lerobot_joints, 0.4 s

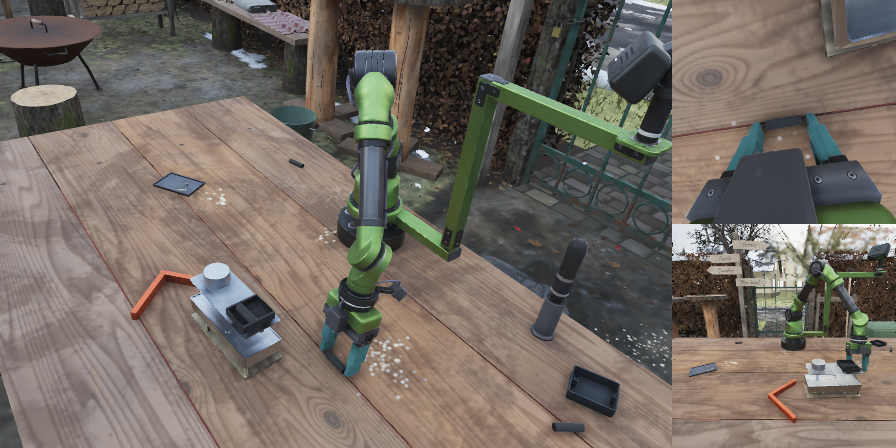R joints -35 32 13 112 -38 37 58, 315 281 20, 18 0 -98, 2 -100 0, 62. Camera 760 763 756, -53 -63 -56, -79 60 7
{"j1.pos": -34.6, "j2.pos": 32.0, "j3.pos": 13.3, "j4.pos": 111.9, "j5.pos": -37.7, "j6.pos": 37.3, "j7.pos": 58.0, "grip.pos": 65}

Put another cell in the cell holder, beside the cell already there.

{"j1.pos": -34.6, "j2.pos": 32.0, "j3.pos": 13.3, "j4.pos": 111.9, "j5.pos": -37.7, "j6.pos": 37.4, "j7.pos": 57.9, "grip.pos": 23}
